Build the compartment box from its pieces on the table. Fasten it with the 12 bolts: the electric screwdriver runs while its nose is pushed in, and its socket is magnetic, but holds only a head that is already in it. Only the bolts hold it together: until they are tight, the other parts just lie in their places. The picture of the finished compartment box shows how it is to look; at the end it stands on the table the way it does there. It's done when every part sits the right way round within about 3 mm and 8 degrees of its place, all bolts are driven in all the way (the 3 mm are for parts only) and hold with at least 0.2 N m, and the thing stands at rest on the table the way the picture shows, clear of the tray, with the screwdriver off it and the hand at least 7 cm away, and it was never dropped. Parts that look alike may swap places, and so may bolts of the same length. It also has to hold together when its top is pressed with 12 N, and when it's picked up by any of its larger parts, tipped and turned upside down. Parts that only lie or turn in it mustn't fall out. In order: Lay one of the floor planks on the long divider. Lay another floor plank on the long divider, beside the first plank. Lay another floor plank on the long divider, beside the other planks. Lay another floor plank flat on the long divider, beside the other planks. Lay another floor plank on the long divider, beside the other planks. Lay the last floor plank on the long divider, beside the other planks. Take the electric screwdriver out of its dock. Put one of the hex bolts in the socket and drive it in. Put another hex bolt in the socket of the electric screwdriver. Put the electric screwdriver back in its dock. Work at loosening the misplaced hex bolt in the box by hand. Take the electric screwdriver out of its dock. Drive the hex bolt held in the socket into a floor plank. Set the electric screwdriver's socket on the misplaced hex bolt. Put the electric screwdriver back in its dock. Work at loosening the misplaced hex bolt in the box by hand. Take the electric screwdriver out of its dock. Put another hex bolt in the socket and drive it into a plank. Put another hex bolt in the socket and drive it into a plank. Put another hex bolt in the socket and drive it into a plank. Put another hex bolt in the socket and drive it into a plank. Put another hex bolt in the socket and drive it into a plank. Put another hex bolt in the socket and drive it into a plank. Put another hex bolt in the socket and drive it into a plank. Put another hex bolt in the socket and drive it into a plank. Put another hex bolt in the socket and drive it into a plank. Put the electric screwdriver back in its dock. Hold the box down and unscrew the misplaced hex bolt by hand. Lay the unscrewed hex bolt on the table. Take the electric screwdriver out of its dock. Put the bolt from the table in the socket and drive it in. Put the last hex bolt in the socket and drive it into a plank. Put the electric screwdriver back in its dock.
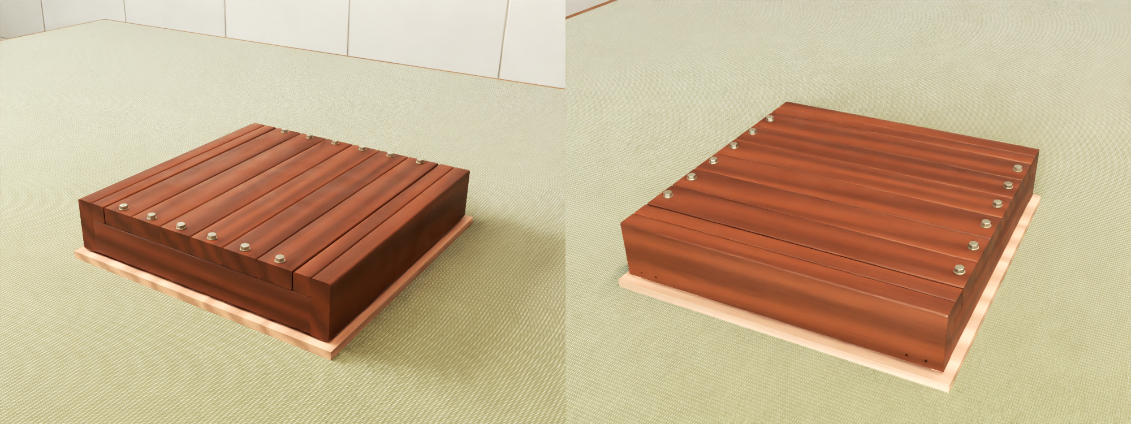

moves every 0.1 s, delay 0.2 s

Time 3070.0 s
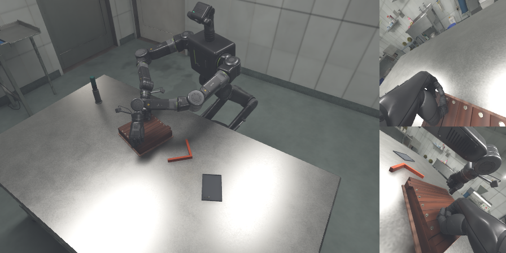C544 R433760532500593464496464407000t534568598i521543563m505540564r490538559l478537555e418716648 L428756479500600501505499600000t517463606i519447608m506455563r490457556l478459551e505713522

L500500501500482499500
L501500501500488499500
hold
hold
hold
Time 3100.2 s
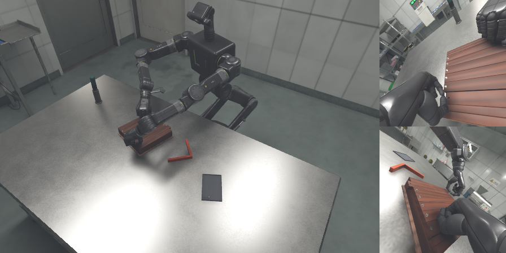C544 R434760532500593464496464407000t534568598i521543563m505540564r490538559l478537555e418716648 L425756480500600500593500463000t518463606i519447607m507457570r490460563l479460556e503702520

Li501506496m500500497r500500497l500500498
Lt501493496m500500497l500500498
Lm500500497r500499498l500499498
L499500499500496500500l500499498e511511491
L500500499500491500500m500499498r500499499
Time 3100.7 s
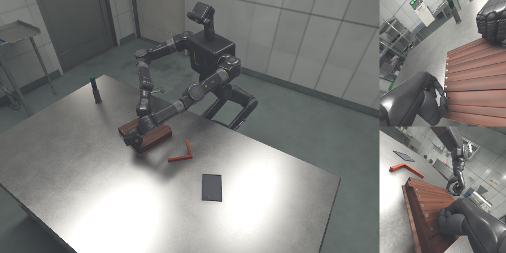C544 R434760532500593464495464407000t534568598i521543563m505540564r490538559l478537555e418716648 L425756480500600500593500463000t518463606i519447608m507457565r490460558l479459553e503702520

L501500500500487500500r499499499
L501500500500484500500m500499499
L500500500500482500500r500499499
R499517503 L501500501500481500500r500499499
L501499501500481500500
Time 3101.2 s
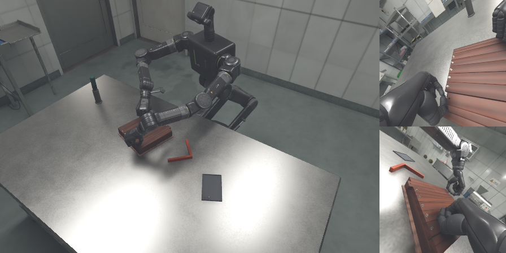C544 R434760532500593464495464407000t534568598i521543563m505540564r490538559l478537555e418716648 L425756479501600499598499483000t518463606i519447607m507455563r490458557l478458551e514710513

L500499501500481500500r500499499
L500500501501481500500t501493497
L500500501500481500500
L500500500500481500500
L500500500500481500500i501507496
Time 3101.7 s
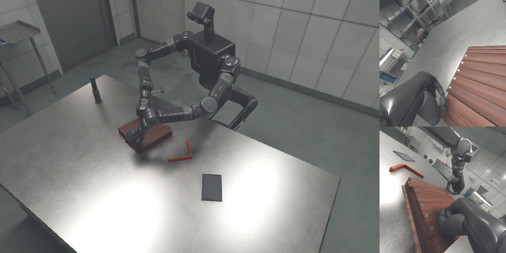C544 R434760532500593464496464407000t534568598i521543563m505540564r490538559l478537555e418716648 L426756479501600500599499513000t517463606i519447607m507455563r490457556l478458551e522715509

L500500500500481500500
L500500500500481500500
L500500500500481500500
L500500501500481500500
L501500501500481500500
